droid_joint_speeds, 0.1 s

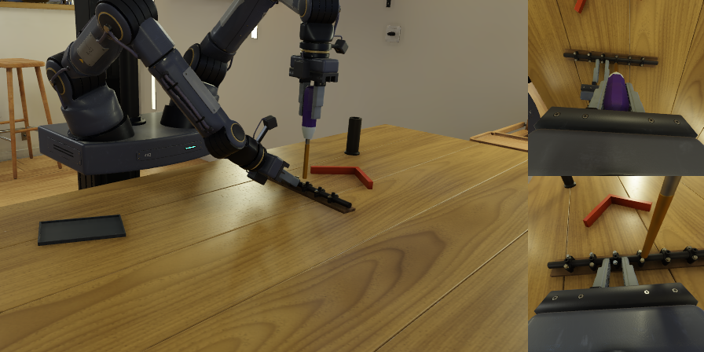R joints -2 64 11 93 70 28 39, 514 98 24, 14 83 -53, 99 -16 0, 20. L joints -13 44 8 68 -25 77 -72, 561 96 196, -1 -1 -100, 99 -16 -1, 31. Torso joints 454. Base. Camera 1265 -798 397, -65 70 -30, 72 69 5

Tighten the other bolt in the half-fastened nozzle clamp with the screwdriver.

[0.00, 0.00, 0.00, 0.00, 0.00, 0.00, 0.00, 0.82, -0.03, 0.02, 0.00, -0.01, 0.00, 0.00, 0.03, 1.00, 0.000, 0.000, 0.000, 0.00]
